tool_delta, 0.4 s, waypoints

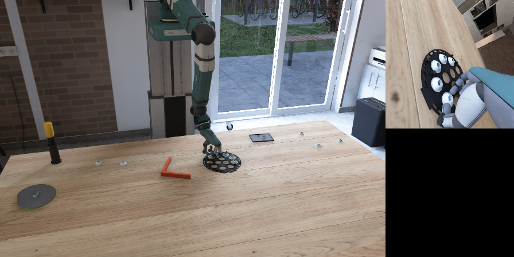R 78 799 1289, -17 97 -19, 71 -1 -70, 13, tips 17 28 107, 17 67 108, 7 45 63. Base. Camera 803, 0 45 90, 100 1 0

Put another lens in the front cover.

R500500500501501500504t500497500i500502500m500500501
